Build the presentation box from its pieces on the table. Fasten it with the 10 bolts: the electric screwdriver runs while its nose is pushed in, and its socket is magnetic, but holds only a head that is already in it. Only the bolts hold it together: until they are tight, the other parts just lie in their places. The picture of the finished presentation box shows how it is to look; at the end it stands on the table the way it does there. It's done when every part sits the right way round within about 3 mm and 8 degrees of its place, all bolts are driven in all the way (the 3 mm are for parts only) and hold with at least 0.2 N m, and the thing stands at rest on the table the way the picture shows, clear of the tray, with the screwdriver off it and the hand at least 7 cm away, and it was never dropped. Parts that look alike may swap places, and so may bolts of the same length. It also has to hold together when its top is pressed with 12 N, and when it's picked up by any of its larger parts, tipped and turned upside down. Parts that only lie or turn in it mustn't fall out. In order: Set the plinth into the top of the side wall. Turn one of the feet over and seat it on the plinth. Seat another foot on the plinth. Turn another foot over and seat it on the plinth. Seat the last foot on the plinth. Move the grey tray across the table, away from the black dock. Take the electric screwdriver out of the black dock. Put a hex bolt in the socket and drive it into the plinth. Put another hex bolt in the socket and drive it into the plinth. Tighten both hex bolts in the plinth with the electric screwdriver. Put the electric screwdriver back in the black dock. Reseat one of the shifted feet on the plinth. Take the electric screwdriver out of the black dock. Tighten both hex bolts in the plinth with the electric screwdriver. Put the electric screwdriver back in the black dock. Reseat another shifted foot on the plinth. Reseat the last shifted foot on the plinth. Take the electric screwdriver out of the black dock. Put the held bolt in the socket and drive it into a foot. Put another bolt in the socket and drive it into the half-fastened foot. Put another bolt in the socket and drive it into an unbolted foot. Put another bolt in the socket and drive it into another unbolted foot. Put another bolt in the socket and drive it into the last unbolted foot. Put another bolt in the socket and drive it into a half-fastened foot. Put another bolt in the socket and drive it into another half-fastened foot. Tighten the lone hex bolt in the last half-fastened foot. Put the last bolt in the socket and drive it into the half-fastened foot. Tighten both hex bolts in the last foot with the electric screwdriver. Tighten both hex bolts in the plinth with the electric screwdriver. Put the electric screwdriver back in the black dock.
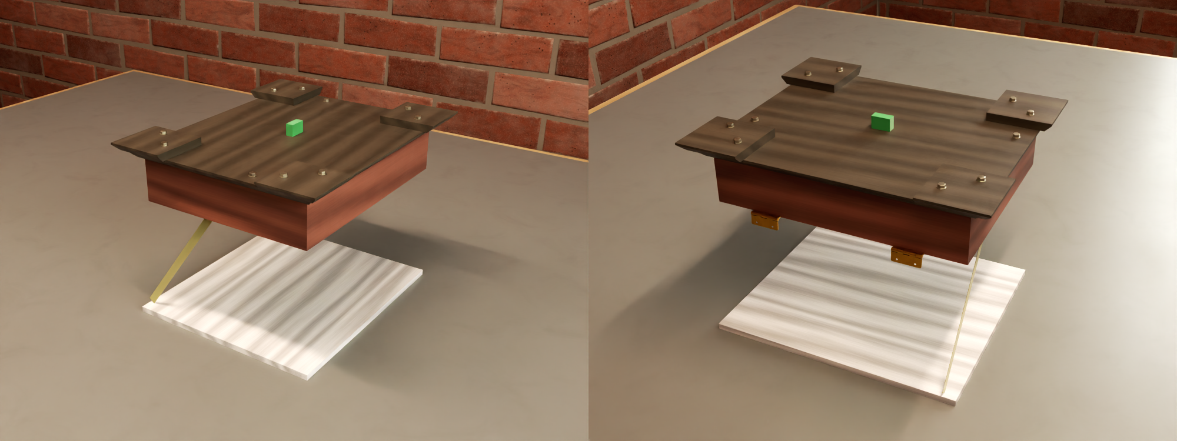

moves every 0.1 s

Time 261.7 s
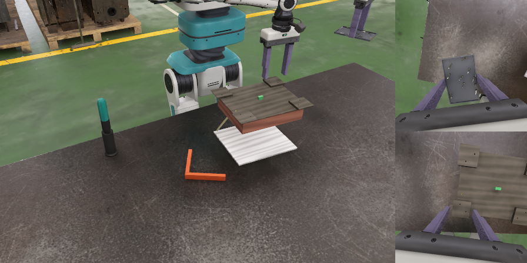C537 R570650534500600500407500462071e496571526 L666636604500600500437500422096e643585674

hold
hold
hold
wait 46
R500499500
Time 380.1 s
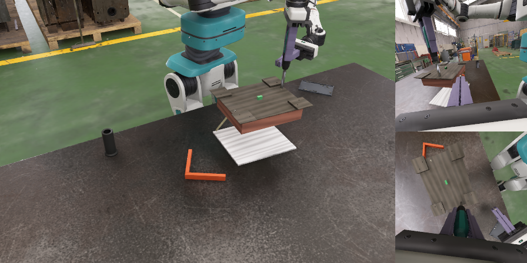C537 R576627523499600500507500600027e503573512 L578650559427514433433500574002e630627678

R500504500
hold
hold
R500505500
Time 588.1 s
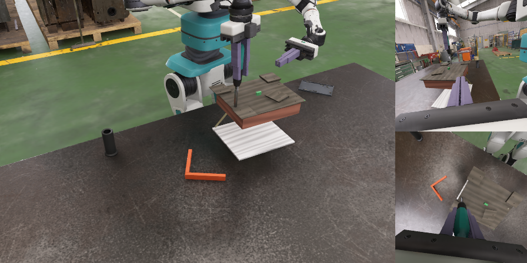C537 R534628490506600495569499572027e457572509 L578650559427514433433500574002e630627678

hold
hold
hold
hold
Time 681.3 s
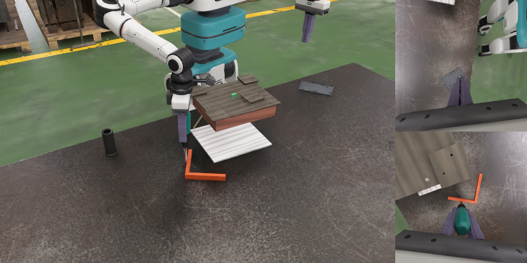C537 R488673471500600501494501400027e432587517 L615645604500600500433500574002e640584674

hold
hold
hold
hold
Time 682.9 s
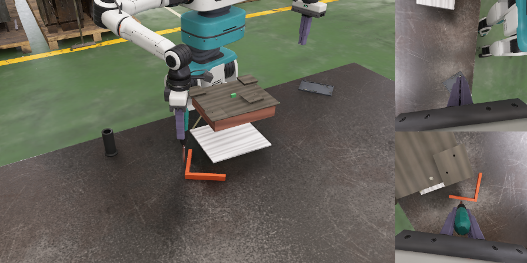C537 R486670472500600500494500400027e431587519 L609645597500600501435500576002e641584666

R496468500 L469504468500504500500
R498458499 L467504467499505500500
R499452498 L467503467499505500500
R500449498 L467502466499504500500e488496454
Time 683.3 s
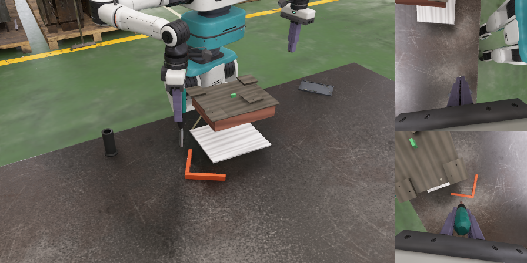C537 R486651471500600500494500400027e429585520 L594647582501600501440500580002e638584644

R501449499e504490498 L467501465499504500500
R502450499 L467501466499505501500e481498457
R502452500 L468502467499505501500
R503455500500502500500 L468501465499505500500
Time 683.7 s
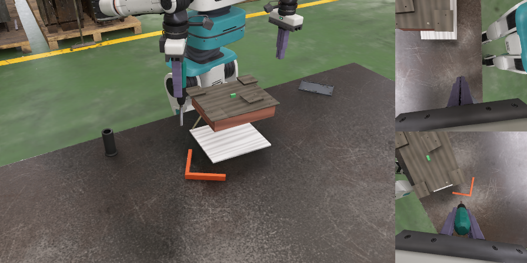C537 R486629471500600500494500400027e431581519 L580648566500600501446499584002e630583625

R502463502500505500500 L467502465499504500500
R503474503500513500500 L469505468499504500500
R507485505500522500500 L474510473499504500500
R511493507500531500500 L482517481
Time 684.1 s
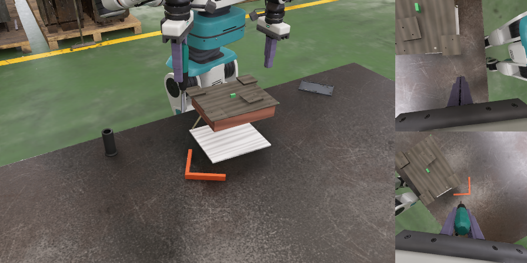C537 R488620472500600500468500405027e434578517 L567651553501600501451500587002e618584609

R513498509500538500500 L491525489499501501500
R514499510500542500500e503495499 L497531494
R514499510500543500500 L498533497
R514498510500544500500 L499531500
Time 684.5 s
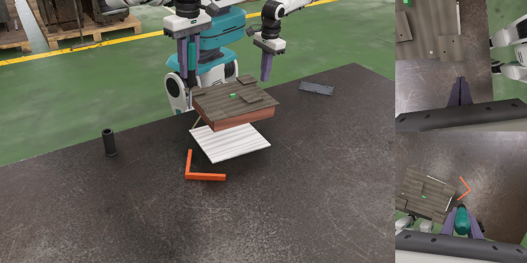C537 R494619477500600500418500443027e435577516 L565665551500600501452499588002e615591606

R514498509500544500500 L499528501
R514497509500544500500 L500522502
R514497509500544500500 L500515501
R514498509500544500500e506493498 L500508501
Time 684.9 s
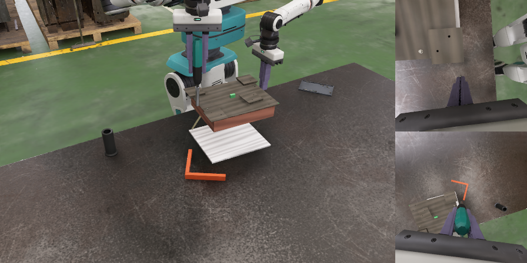C537 R501619481500600500400500507027e438576515 L565673551500600500452500588002e615596607

R515498509500543500500
R514498509500543500500
R513499510500544500500
R513499509500544500500
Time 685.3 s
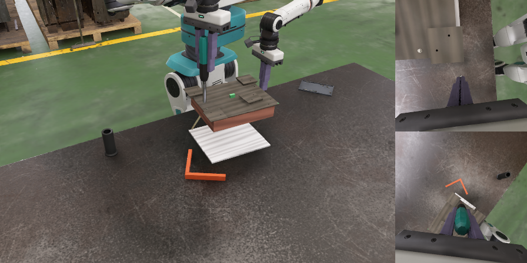C537 R507618485500600500426500567027e441573514 L565673551500600500452500588002e615597607

R513498509500544500500e507493499
R513500508500542500500
R512503507500538500500
R509508506500530500500
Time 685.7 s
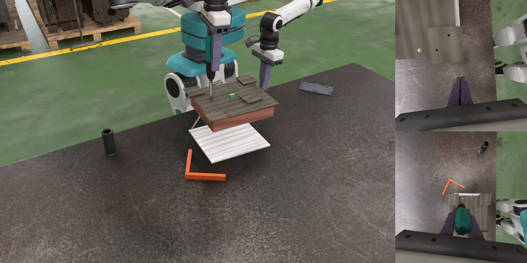C537 R513620488500600500477500597027e444571513 L565673551500600500452500588002e615597607

R506513505500520500500
R504513503500511500500
R501510501
R500506500
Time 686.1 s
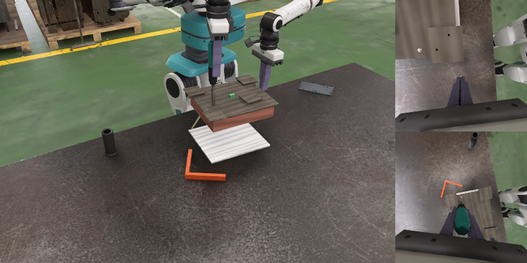C537 R514625489500600500492500600027e444573513 L565673551500600500452500588002e615597607

L500500500
hold
hold
hold
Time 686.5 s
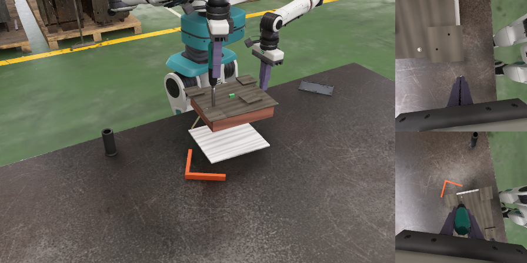C537 R514625489500600500491500600027e444573513 L565673551500600500452500588002e615597607

hold
hold
L500500500
hold
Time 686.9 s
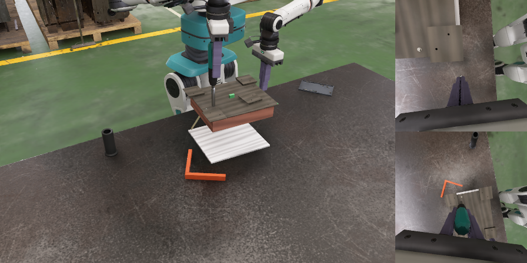C537 R514625489500600500491500600027e444573513 L565673551500600500452500588002e615597607

hold
hold
hold
hold
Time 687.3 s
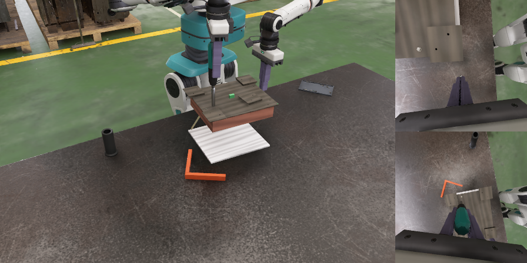C537 R514625489500600500491500600027e444573513 L565673551500600500452500588002e615597607

hold
hold
hold
hold
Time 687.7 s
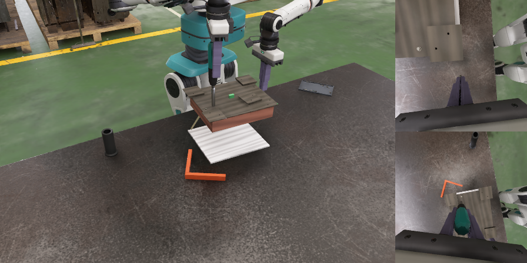C537 R514625489500600500491500600027e444573513 L565673551500600500452500588002e615597607

hold
hold
hold
hold
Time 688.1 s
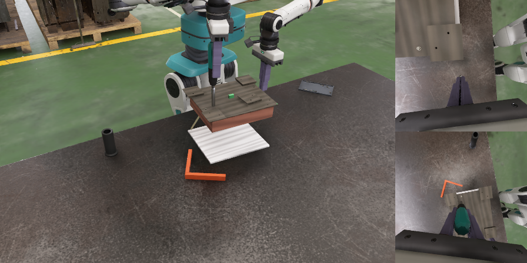C537 R514625489500600500491500600027e444573513 L565673551500600500452500588002e615597607

hold
hold
hold
hold
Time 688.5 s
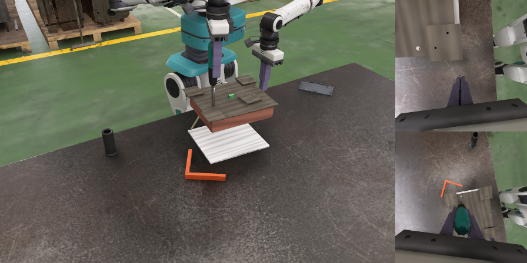C537 R514625489500600500491500600027e444573513 L565673551500600500452500588002e615597607

hold
hold
hold
hold
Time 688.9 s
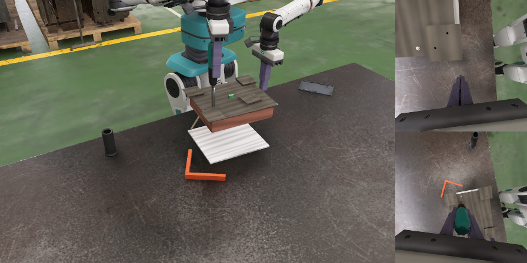C537 R514625489500600500491500600027e444573513 L565673551500600500452500588002e615597607

hold
hold
hold
hold
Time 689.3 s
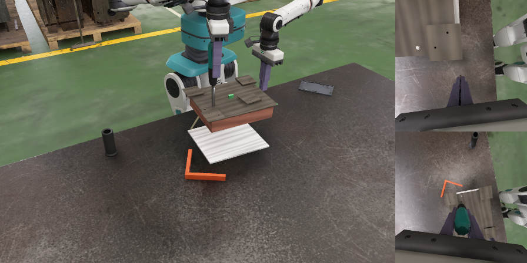C537 R514625489500600500491500600027e444573513 L565673551500600500452500588002e615597607

hold
hold
hold
hold
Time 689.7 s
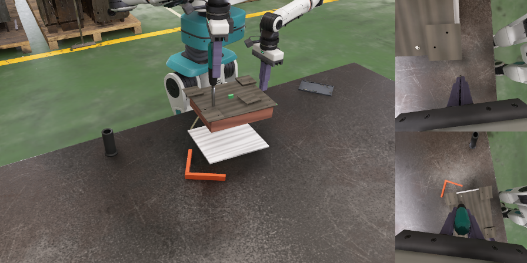C537 R514625489500600500491500600027e444573513 L565673551500600500452500588002e615597607

hold
hold
hold
hold
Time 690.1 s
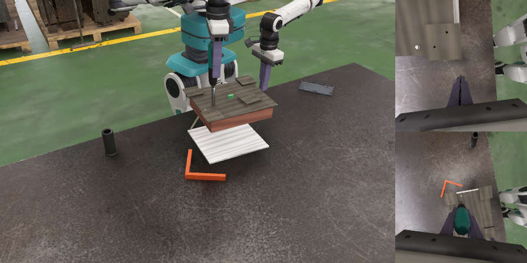C537 R514625489500600500491500600027e444573513 L565673551500600500452500588002e615597607

hold
hold
hold
hold
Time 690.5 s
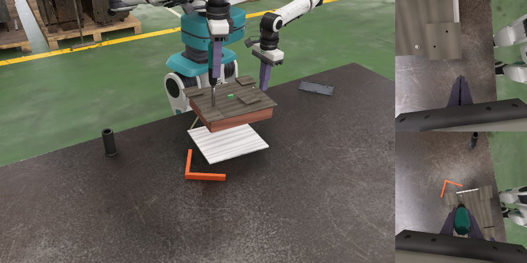C537 R514625489500600500491500600027e444573513 L565673551500600500452500588002e615597607

hold
hold
hold
hold
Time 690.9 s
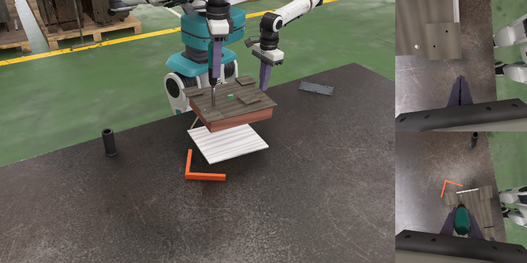C537 R514625489500600500491500600027e444573513 L565673551500600500452500588002e615597607

hold
hold
hold
hold
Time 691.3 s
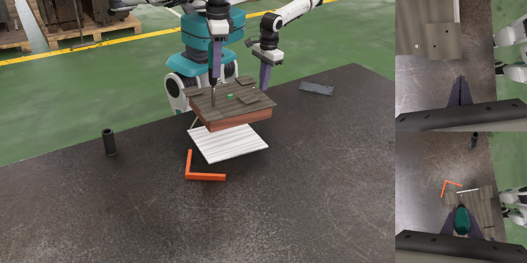C537 R514625489500600500491500600027e444573513 L565673551500600500452500588002e615597607

hold
hold
hold
hold
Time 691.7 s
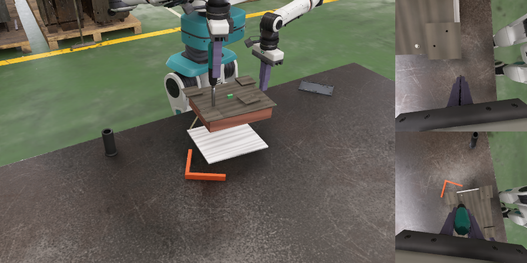C537 R514625489500600500491500600027e444573513 L565673551500600500452500588002e615597607

hold
hold
hold
hold
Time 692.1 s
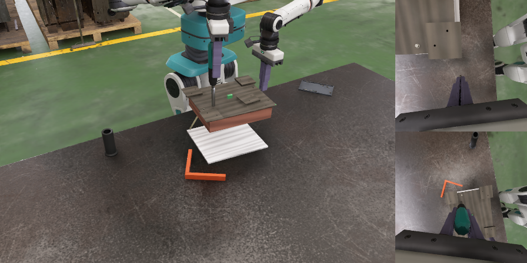C537 R514625489500600500491500600027e444573513 L565673551500600500452500588002e615597607

hold
hold
hold
hold
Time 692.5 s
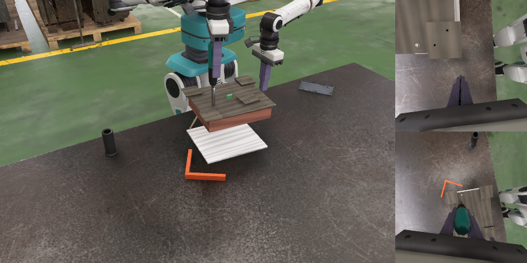C537 R514625489500600500491500600027e444573513 L565673551500600500452500588002e615597607

hold
hold
hold
hold
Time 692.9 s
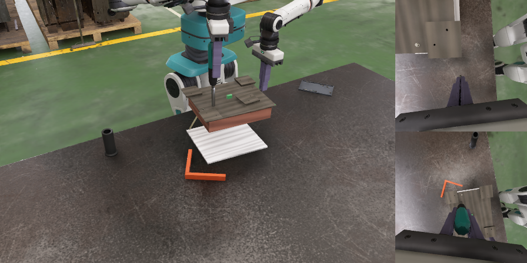C537 R514625489500600500491500600027e444573513 L565673551500600500452500588002e615597607

hold
hold
hold
hold
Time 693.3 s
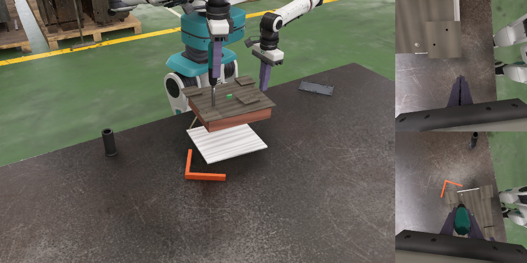C537 R514625489500600500491500600027e444573513 L565673551500600500452500588002e615597607

hold
hold
hold
hold
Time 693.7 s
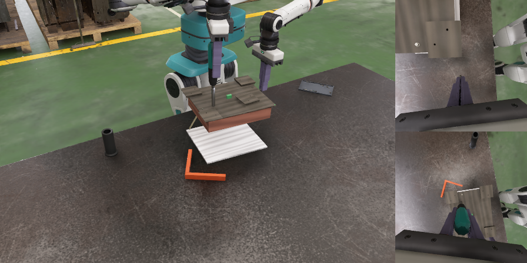C537 R514625489500600500491500600027e444573513 L565673551500600500452500588002e615597607

hold
hold
hold
hold
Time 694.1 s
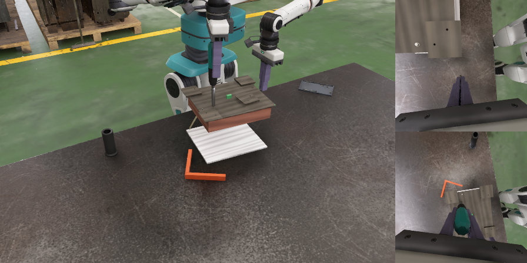C537 R514625489500600500491500600027e444573513 L565673551500600500452500588002e615597607

hold
hold
hold
hold
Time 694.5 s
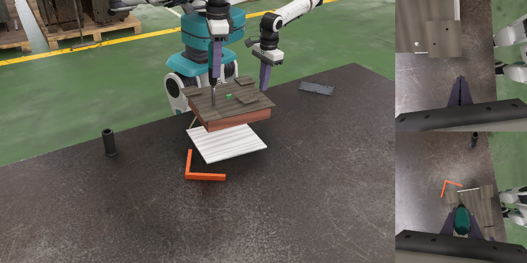C537 R514625489500600500491500600027e444573513 L565673551500600500452500588002e615597607

hold
hold
hold
hold
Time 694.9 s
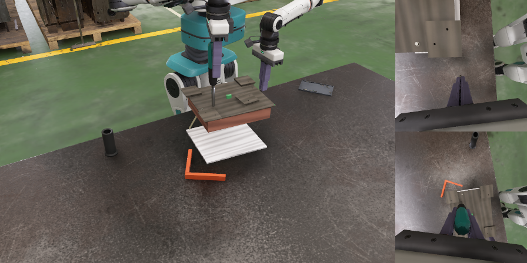C537 R514625489500600500491500600027e444573513 L565673551500600500452500588002e615597607

hold
R500501500
R500502500
R499502500
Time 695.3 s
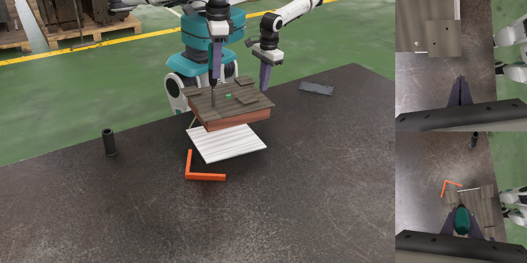C537 R514626489500600500491500600027e444573513 L565673551500600500452500588002e615597607

R497501500
R495501499
R492500498500501500500
R491499499
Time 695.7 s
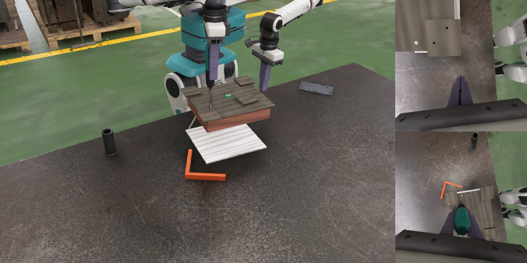C537 R511627489500600500492500600027e442574513 L565673551500600500452500588002e615597607

R491499499
R493499499
R495499499
R497499499
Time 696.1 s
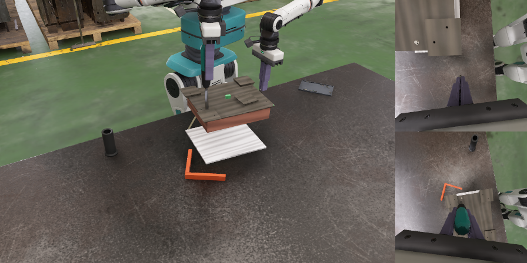C537 R508627488500600500492500600027e440575514 L565673551500600500452500588002e615597607

hold
hold
hold
R500499501
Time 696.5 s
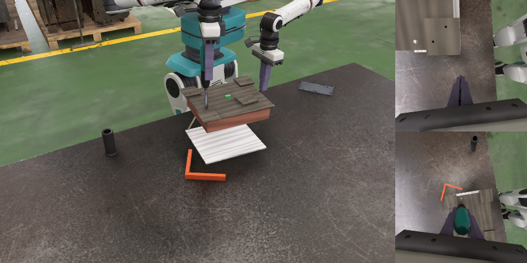C537 R508627488500600500492500600027e440575514 L565673551500600500452500588002e615597607

hold
R497499500
R490499498
R487500498
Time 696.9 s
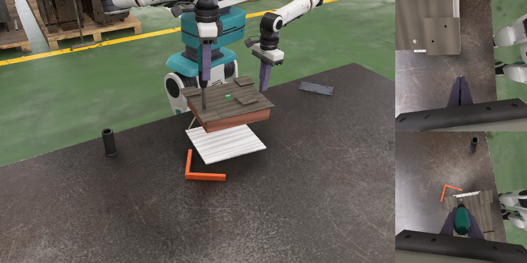C537 R506627488500600500492500600027e438576515 L565673551500600500452500588002e615597607

R492501499
R497503500
R500505500
R500506500
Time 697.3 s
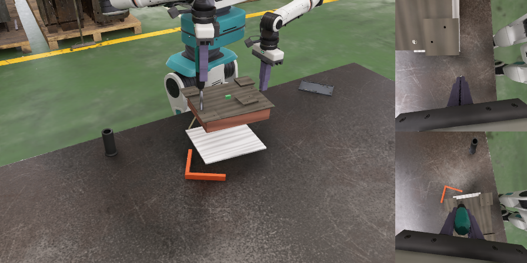C537 R504628488500600499492501600027e437577516 L565673551500600500452500588002e615597607

R499505500
hold
R500505500
hold
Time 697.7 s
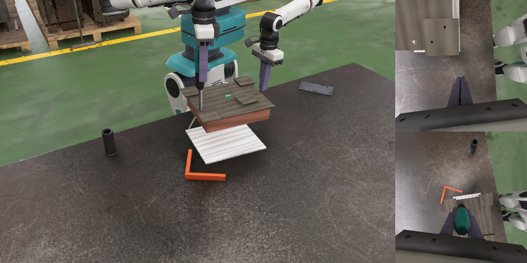C537 R504628488499600499492501600026e437577516 L565673551500600500452500588002e615597607

R500504500
R499504499
R500503498
R501503499
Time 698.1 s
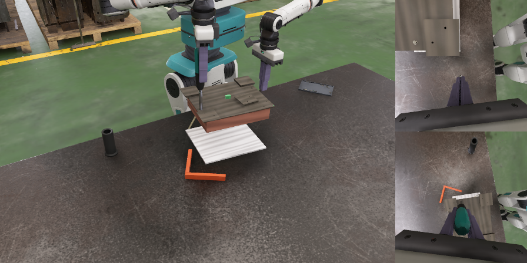C537 R504628488500600501492499600027e437577516 L565673551500600500452500588002e615597607

R502504500
R502503500
R500503501
R499502501
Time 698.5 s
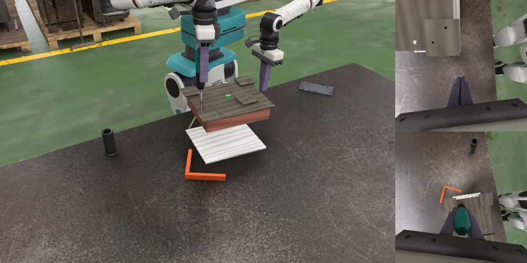C537 R504628488499600500492500600027e437577516 L565673551500600500452500588002e615597607

R499500499
R500500498
hold
hold
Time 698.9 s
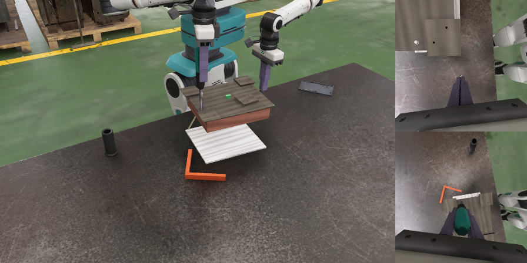C537 R504628488500600500492500600027e437577516 L565673551500600500452500588002e615597607

R500500499499500500490
R500501499499500500490
R500500499499500500490
R500501499
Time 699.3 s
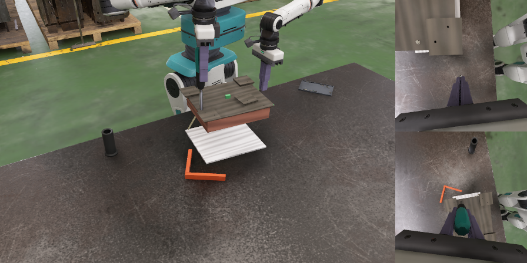C537 R504628488500600501492499600027e437577516 L565673551500600500452500588002e615597607

R499501499499500500500
hold
hold
R500501499
